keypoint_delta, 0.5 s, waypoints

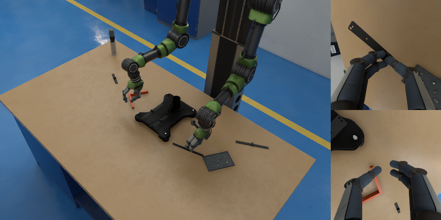R -197 1229 1299, -37 92 -15, -91 -39 -13, 18, tips 0 -18 145, 12 17 146, -12 17 146. L 153 1230 940, -46 86 -23, 69 51 51, 0, tips 0 6 145, 12 -10 147, -12 -2 144. Base. Camera 1330, 1 71 70, 100 -2 0

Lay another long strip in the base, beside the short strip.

R485500513495500499488493497t500500500i500501500m500500500 L426483564524512509527514492t500491496i500515493m500504498 B500500500
